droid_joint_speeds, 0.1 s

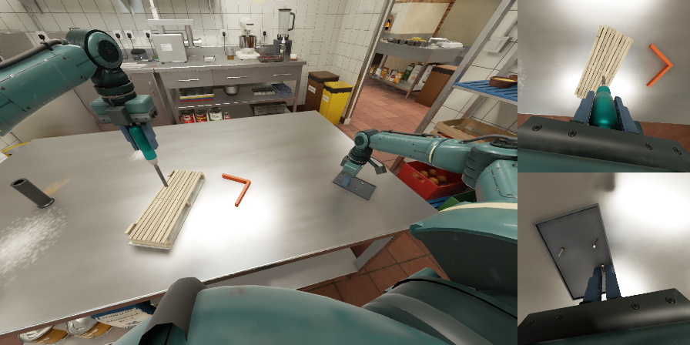R joints 74 70 -96 67 93 -69 -28, 449 -547 15, 0 0 -100, -42 91 0, 8. L joints 97 16 -80 56 89 -104 26, 585 116 272, 1 0 -100, -27 -96 0, 35. Torso joints 351. Base. Head -21 42. Camera 107 -29 526, 70 -26 -67, -35 -93 0

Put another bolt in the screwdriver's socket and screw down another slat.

[0.04, 0.05, 0.02, 0.07, -0.02, -0.04, 0.02, 0.92, 0.00, 0.03, 0.01, 0.05, 0.01, 0.00, 0.02, 1.00, -0.001, 0.000, 0.000, 0.00, 0.00, 0.00]
